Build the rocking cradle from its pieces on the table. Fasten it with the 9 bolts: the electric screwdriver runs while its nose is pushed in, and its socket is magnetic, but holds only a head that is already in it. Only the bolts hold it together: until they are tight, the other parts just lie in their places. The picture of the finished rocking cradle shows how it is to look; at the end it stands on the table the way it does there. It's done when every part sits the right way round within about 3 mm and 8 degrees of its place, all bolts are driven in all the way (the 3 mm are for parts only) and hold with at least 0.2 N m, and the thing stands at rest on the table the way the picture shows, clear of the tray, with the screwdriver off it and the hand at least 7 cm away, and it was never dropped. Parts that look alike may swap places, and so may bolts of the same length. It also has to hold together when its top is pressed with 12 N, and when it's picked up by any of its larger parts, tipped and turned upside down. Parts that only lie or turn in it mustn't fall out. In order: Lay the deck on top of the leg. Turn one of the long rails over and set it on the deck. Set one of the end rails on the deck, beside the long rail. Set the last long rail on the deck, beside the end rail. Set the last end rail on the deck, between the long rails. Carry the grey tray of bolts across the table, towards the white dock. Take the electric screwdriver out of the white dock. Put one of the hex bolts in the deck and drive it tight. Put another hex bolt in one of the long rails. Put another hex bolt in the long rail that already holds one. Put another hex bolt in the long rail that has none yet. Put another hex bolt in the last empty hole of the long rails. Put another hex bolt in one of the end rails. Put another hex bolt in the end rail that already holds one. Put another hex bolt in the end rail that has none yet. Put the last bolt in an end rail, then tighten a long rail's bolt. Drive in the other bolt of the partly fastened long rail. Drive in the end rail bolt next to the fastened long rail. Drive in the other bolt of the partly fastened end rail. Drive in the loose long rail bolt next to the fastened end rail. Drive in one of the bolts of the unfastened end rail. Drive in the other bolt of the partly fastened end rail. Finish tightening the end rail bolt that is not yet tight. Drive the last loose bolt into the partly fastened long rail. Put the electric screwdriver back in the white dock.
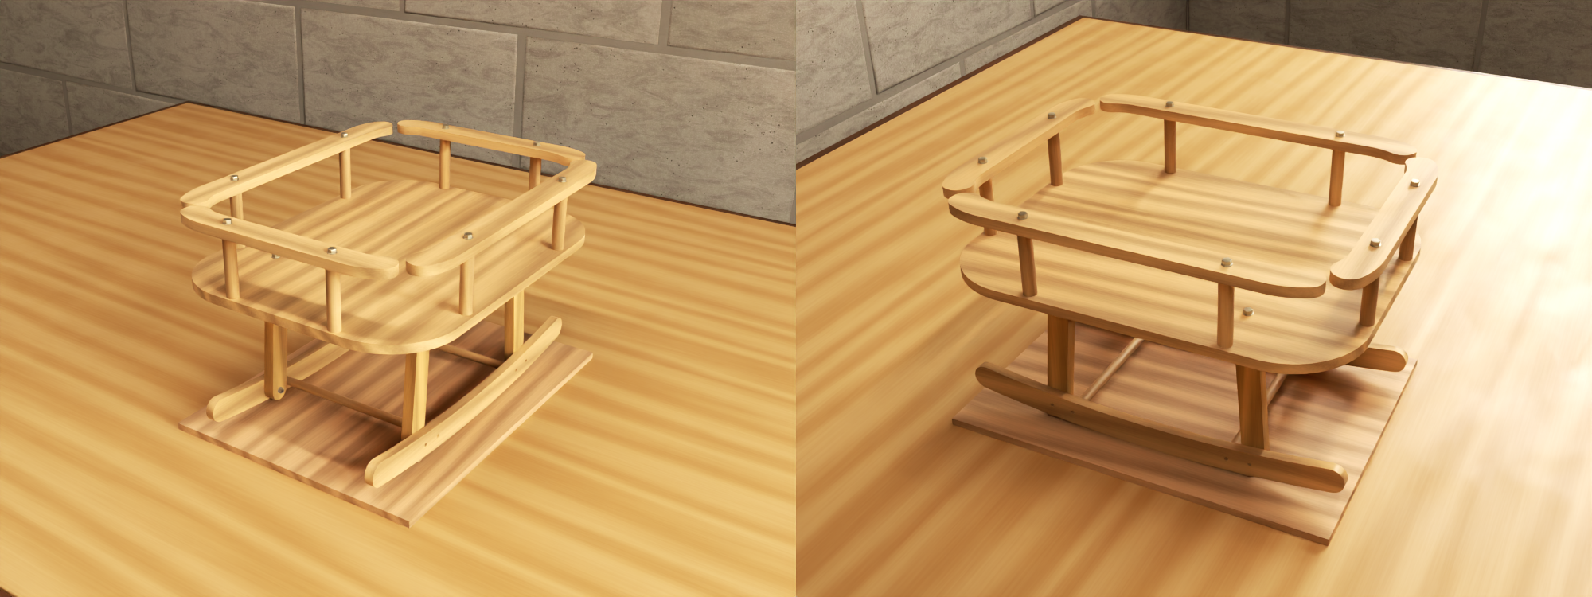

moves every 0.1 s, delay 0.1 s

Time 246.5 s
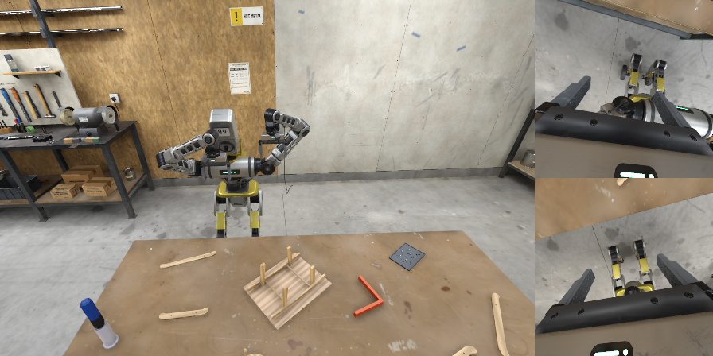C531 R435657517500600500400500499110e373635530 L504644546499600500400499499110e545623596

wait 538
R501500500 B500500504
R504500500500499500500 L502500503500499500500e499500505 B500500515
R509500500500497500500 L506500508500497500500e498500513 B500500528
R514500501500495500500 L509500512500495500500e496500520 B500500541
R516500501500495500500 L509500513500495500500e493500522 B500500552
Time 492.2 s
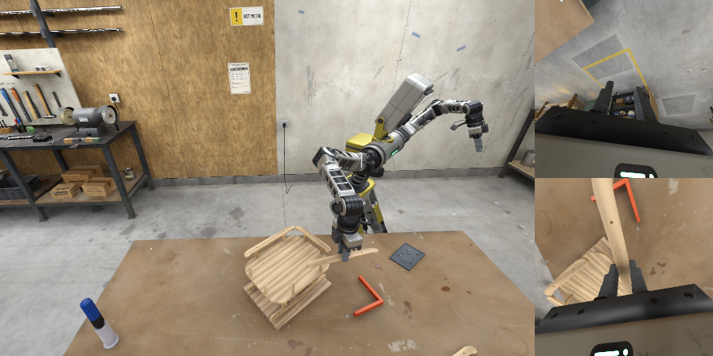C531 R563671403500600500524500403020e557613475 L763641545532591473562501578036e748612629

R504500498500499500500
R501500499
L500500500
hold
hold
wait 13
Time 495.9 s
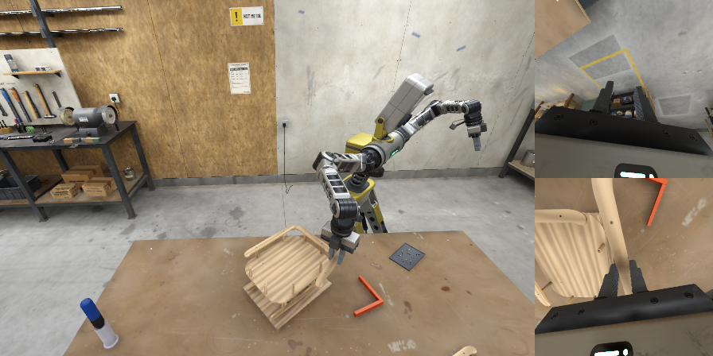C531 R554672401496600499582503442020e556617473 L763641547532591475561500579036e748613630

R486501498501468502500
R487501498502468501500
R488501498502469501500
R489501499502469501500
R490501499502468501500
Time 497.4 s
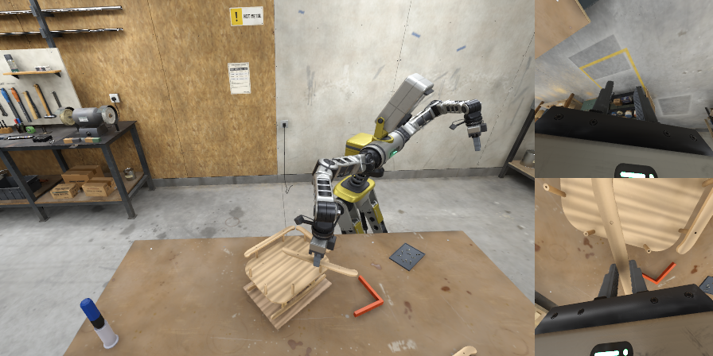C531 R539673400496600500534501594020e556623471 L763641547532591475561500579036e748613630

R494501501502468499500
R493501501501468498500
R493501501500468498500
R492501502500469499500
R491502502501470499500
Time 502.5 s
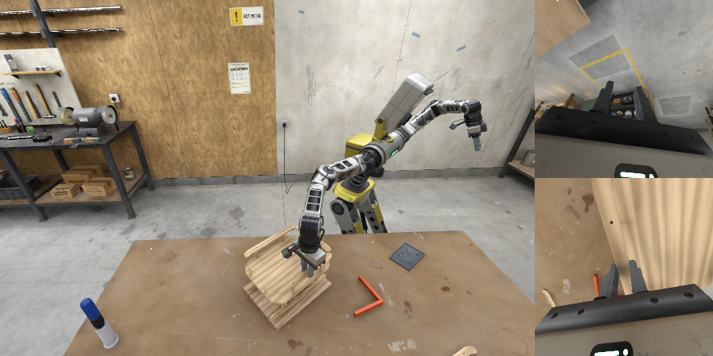C531 R532689402501600500437500578020e555631470 L763641547532591475561500579036e748613630

hold
hold
hold
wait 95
R500499500
R500496500
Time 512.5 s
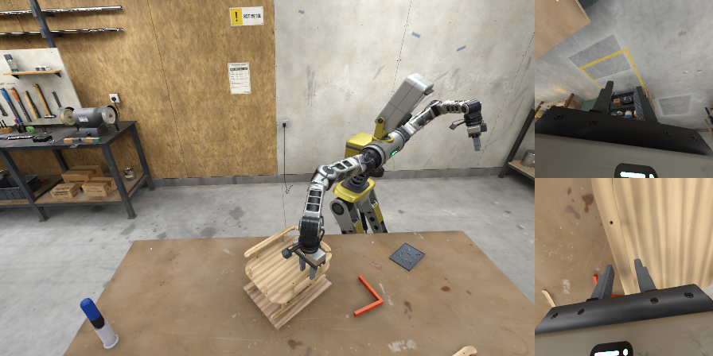C531 R532689402501600500437500578036e555631470 L763641547532591475561500579036e748613630

R500491500
R502484502
R505478504501501499500
R513475505502502496500e499496502
R522475507503503493500
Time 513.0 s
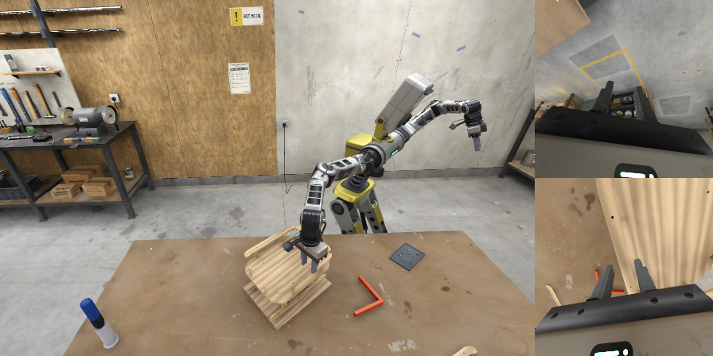C531 R534681403502600501438500579036e554628471 L763641547532591475561500579036e748613630

R532478512504504490500
R540481516505506489500
R545483518506506487500
R548484519506506487500
R551485517506506487500
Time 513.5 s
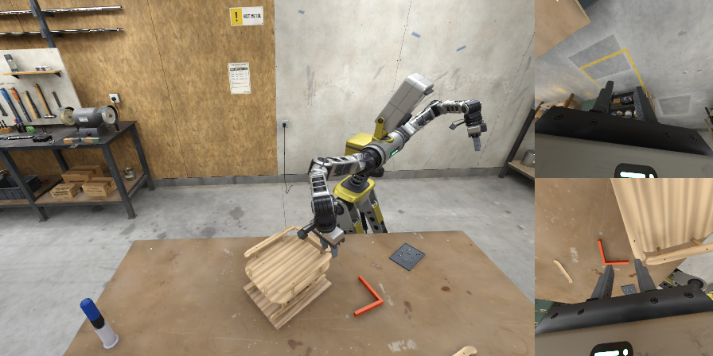C531 R554669410522597508446505584036e551624476 L763641547532591475561500579036e748613630

R553486516506506487500
R552487516505506487500
R549487516505506488500
R549487516505506488500
R550488515505505488500
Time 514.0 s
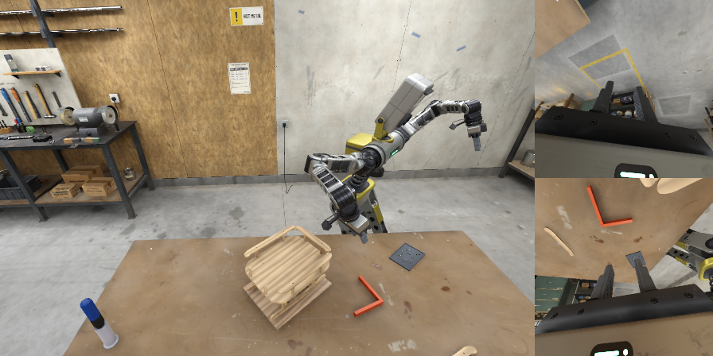C531 R582662418544589513458508590036e548622481 L763641547532591475561500579036e748613630

R550489515505505489500
R550489515505505489500
R549489515505505489500
R549489516504505489500
R548487516504505489500
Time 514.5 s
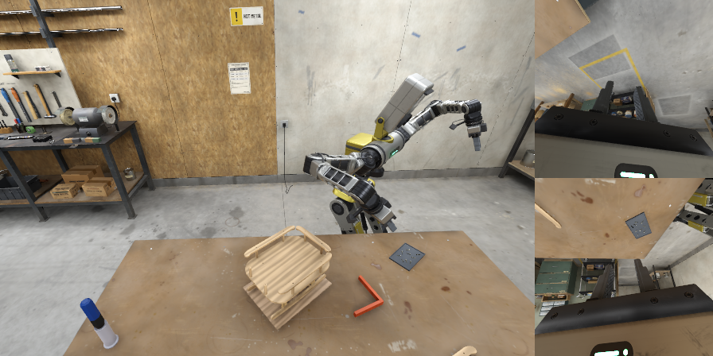C531 R610656426562577515468508594036e547623483 L763641547532591475561500579036e748613630

R546486516505505489500
R547486517505505489500
R548486518504505489500
R548486518504505489500
R548486518504505489500
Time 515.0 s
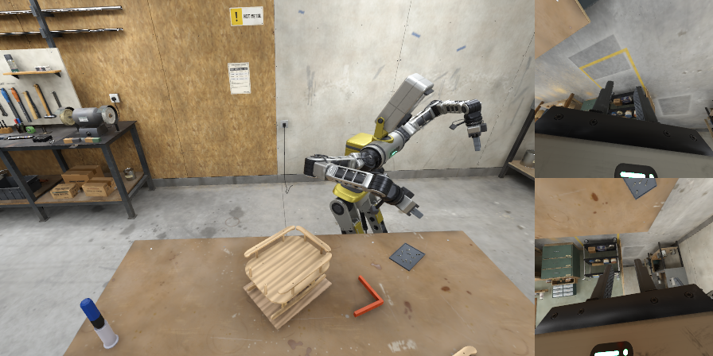C531 R636648435577562514478506597036e547624482 L763641547532591475561500579036e748613630

R549485518504505489500
R549485518505505490500
R543485516504505491500
R535486514503504492500
R525490511502503494500
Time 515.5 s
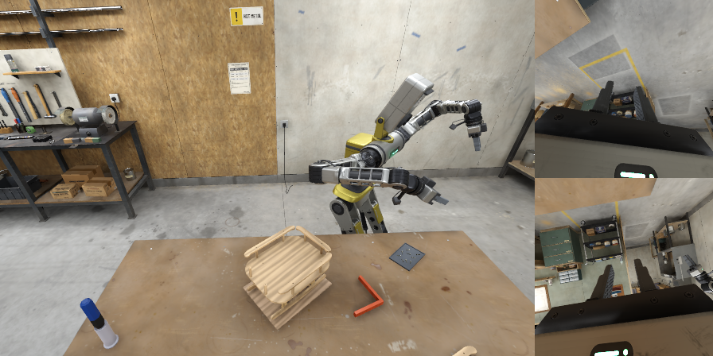C531 R661640444588547510487502599036e551628475 L763641547532591475561500579036e748613630

R516494507502502495500
R508497503
hold
hold
hold
hold
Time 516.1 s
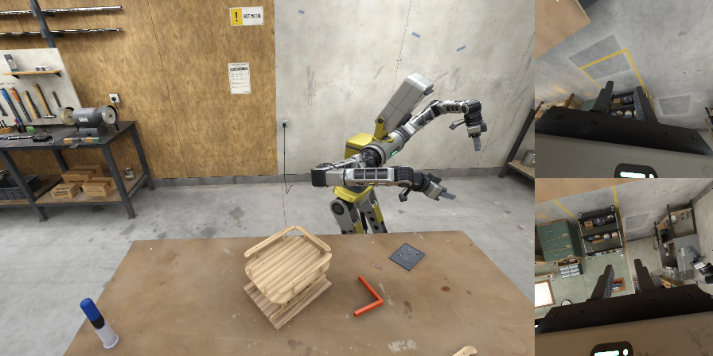C531 R667638446590542509490500599036e553630471 L763641547532591475561500579036e748613630

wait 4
B500500498
R498500499 L500500498 B500500495
R495500499500501500500 L499500495500501500500 B500500490
R493500498500502500500 L498500493500502500500 B500500485
R492500498500502500500 L498500492500502500500 B500500480
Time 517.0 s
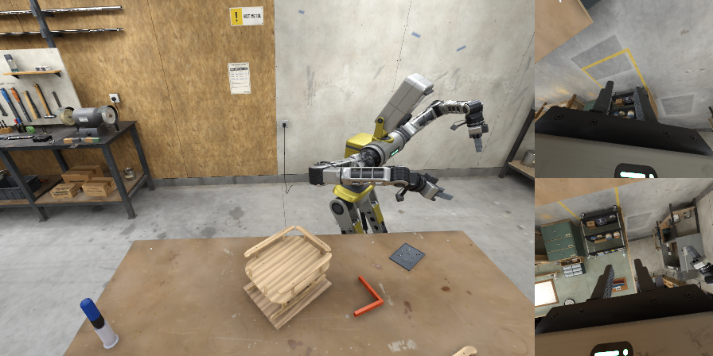C531 R663638446591542506493500600036e551629474 L763641543531591474563500577036e749612627

R491500498500502500500 L499500491500502500500 B500500476
R491500498500502500500 L498500490500502500500 B500500471
R491500499500502500500 L498500491500502500500 B500500466
R491500499500502500500 L498500491500502500500 B500500462
R491500500500502500500 L497500492500502500500 B500500458
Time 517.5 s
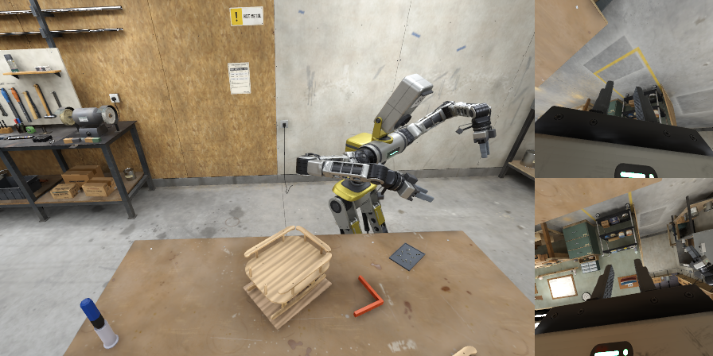C531 R644638443591542493508500600036e539626489 L758641525527591470574500567036e755610612

R492500500500502500500 L497500492500502500500 B500500454
R492500500500502500500e497501508 L496500492500502500500 B500500450
R492500500500502501500 L496500493500502500500 B500500446
R492500501500502501500 L496499493499502500500 B500500442
R493500501 L496499494499502500500 B500500438
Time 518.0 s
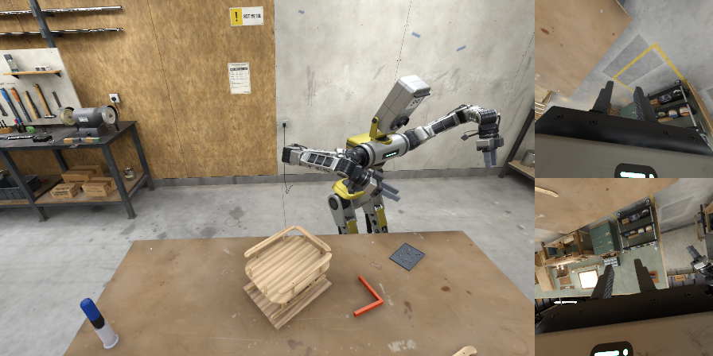C531 R616638446586542472531500595036e526626514 L745641499519591464588500548036e761608587

R493500501500501500500 L496500494500502500500 B500500435
R493500501500502500500 L496501494 B500500433
R495500502 L497501496500501500500 B500500430
R496500503500501500500 L497500496 B500500427
R495500503500501500500 L496499496500502500500 B500500425
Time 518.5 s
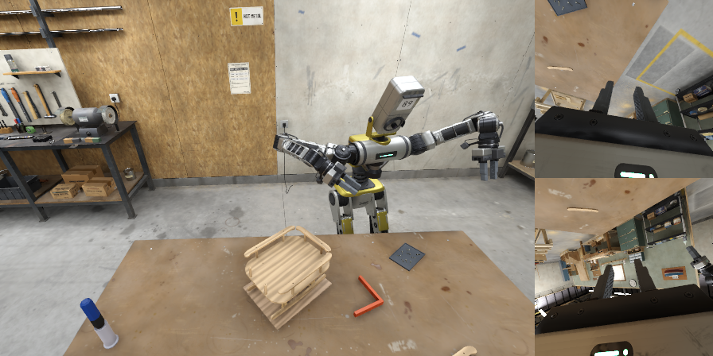C531 R582638457575542449556500583036e516625549 L721641472508591460598501521036e761607553

R495500502500501500500 L496500497 B500500423
R496500502500501500500 L496500498 B500500421
R497500502500501500500 L496500498499501500500 B500500419
R498500503500501500500 L497500498 B500500417
R498500503 L497500499500501500500 B500500416
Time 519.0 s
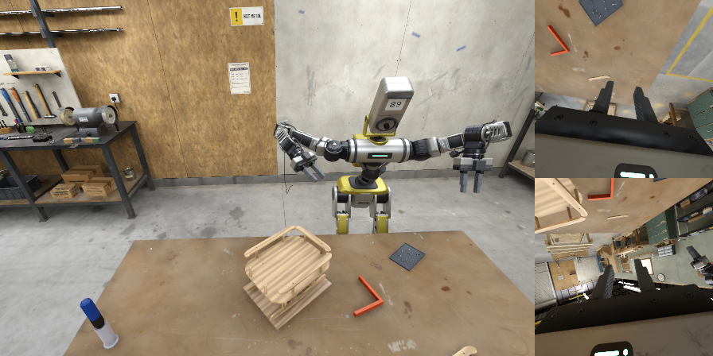C531 R550638482554542427580500560036e518625589 L686641451495591459599500489036e749606516

B500500416
R498500501e499503501 L499500499 B500500416
R499500501500501500500 L499500499 B500500415
B500500415
B500500416
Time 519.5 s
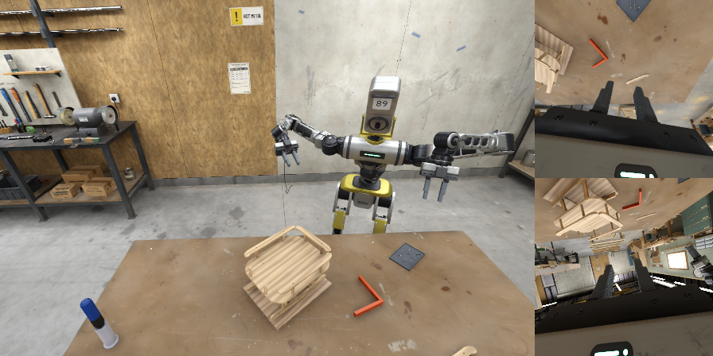C531 R527638516527542413596500530036e532625628 L645641442482591464590500456036e726606483

B500500416
R500500499 B500500417
R500500499 L501500500 B500500418
R500500498500499500500 L502500500 B500500419
R501500498 L503500500 B500500421
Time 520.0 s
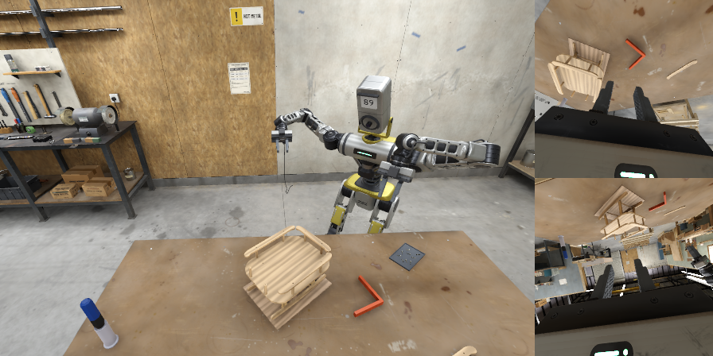C531 R517638554498542409600500498036e558625659 L605641446471591471572500430036e695606459

R501500497 L503499499500499500500 B500500423
R500500496500499500500 L504499499 B500500425
R500500496 L504500499 B500500427
R500500496500499500500 L504501498500499500500 B500500430
R500500495 L504500497 B500500433
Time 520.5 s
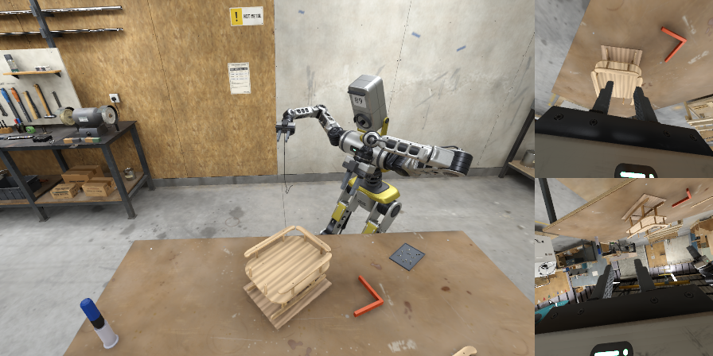C531 R518638589473542413596500471036e586625679 L573641461464591480549500413036e662607448

R499500495501499500500 L504500497500499500500 B500500436
R499500494501498500500 L505500497500498500500e506499500 B500500440
R498500494500498500500 L505500496 B500500443
R498500494 L505500496500499500500 B500500446
R498500494500499500500 L505500496500498500500 B500500450
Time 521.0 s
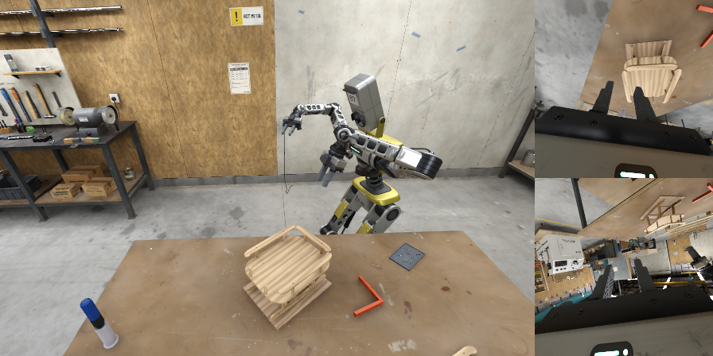C531 R525638614456542421587500451036e611626689 L552641477461591488530500405036e635607445

R498500493500498500500 L506500495 B500500455
R497500493500498500500 L506500494500498500500 B500500459
R496500493500498500500 L505500494 B500500462
R496500493500498500500 L505500494500498500500 B500500467
R496500493500498500500 L505500494 B500500472
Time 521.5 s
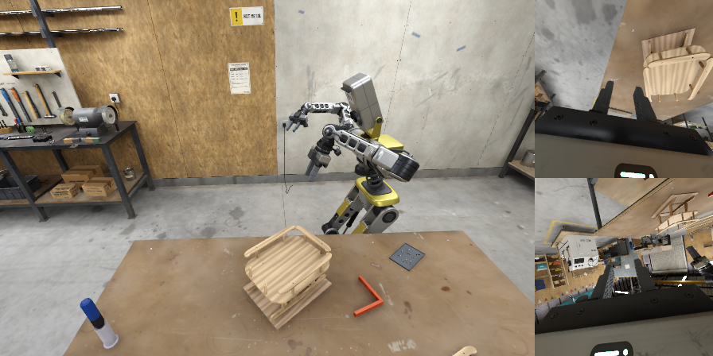C531 R532638629446542427580500440036e628627693 L541641489460591493517500401036e617609446

R496500492500498500500 L506500493500498500500 B500500476
R496500492500498500500 L506500493500498500500 B500500481
R496500492500498500500 L505500493500498500500 B500500486
R496500492500498500500 L505500492500498500500 B500500490
R495500492500498500500 L506500492500498500500
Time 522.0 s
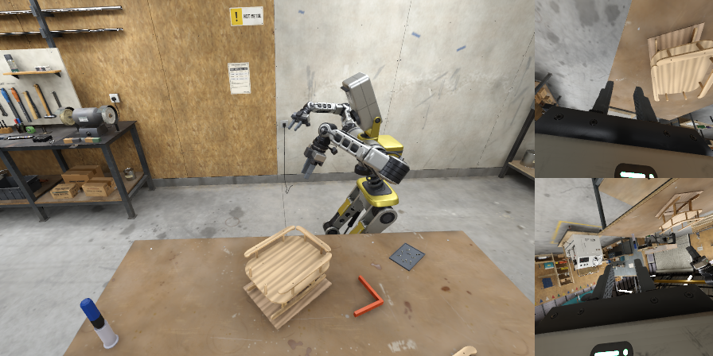C531 R535638632443542429578500437036e633628695 L538641493460591495513500401036e609611446

R495499492500498500500 L506500493500498500500 B495500499
R496500493500498500500 L505500494500498500500 B483500500
R499500496 L505499496 B468500501
R502498498 B455500501
L503499499 B447500501
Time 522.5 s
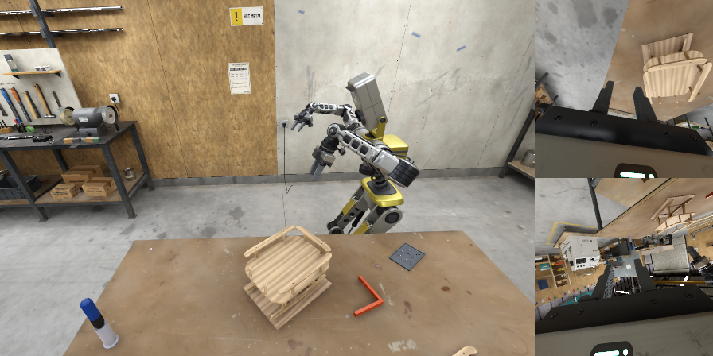C531 R542638630445542428580500440036e635631696 L550641490460591494516500401036e618613445

L501500499500499500500 B446500501
R500500500 B450500501
B460500501
B474500501
B490500502
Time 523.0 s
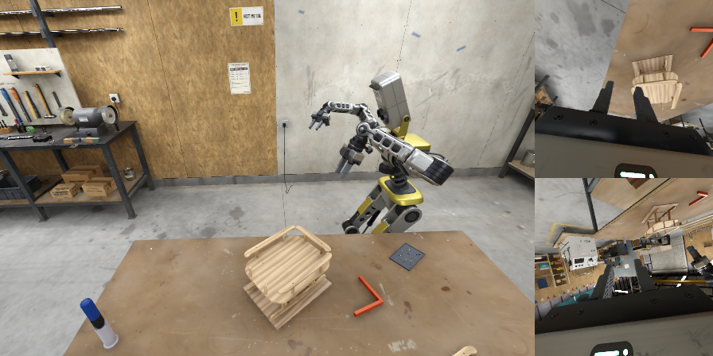C531 R569637631445542428580501440036e662631697 L578641491460591493517501402036e646613446

R496502497500499500500 L500502498 B500500511
R493501490500497500500 L505501492500498500500 B503500527
R491500481500495500500 L514500484500495500500e515508494 B501500544
R491500476500494500500 L519500481500494500500 B500500553
R493500480500495500500 L516500485500495500500 B499500552
